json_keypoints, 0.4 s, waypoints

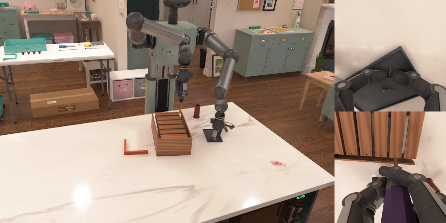R 466 -95 1037, 5 0 -100, -99 12 -5, 23, tips 0 -11 144, 23 -8 141, 0 30 146, -23 -9 141. L 595 105 763, -4 5 -100, 57 -82 -6, 7, tips 0 12 128, 23 -103 129, 0 -12 131, -23 -103 129. Base. Camera 1864 -816 1729, -81 36 -46, 38 92 5
{"right": {"points": [460.2, -95.2, 1157.2, 487.2, -98.0, 1038.3, 444.3, -92.6, 1036.3], "thumb": [0.0, -10.6, 144.3], "index": [23.0, -8.5, 141.1], "middle": [0.0, 30.5, 146.3], "ring": [-23.0, -9.1, 140.8]}, "left": {"points": [599.8, 99.2, 882.6, 602.2, 93.9, 762.0, 586.8, 115.9, 763.7], "thumb": [0.0, 12.4, 127.9], "index": [23.0, -102.6, 128.9], "middle": [0.0, -12.2, 130.8], "ring": [-23.0, -102.5, 129.3]}, "base": [0.0, 0.0, 0.000]}

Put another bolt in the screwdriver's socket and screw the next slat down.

{"right": {"points": [460.5, -94.8, 1158.1, 479.9, -96.7, 1038.9, 451.8, -93.2, 1037.6], "thumb": [0.0, 14.6, 130.3], "index": [23.0, -8.8, 140.9], "middle": [0.0, -5.4, 132.0], "ring": [-23.0, -8.2, 140.8]}, "left": {"points": [599.2, 99.9, 880.0, 599.5, 97.4, 759.6, 587.8, 114.2, 760.9], "thumb": [0.0, 9.7, 128.6], "index": [23.0, -102.6, 128.8], "middle": [0.0, -7.1, 130.6], "ring": [-23.0, -102.0, 129.3]}, "base": [0.1, -0.1, 0.000]}
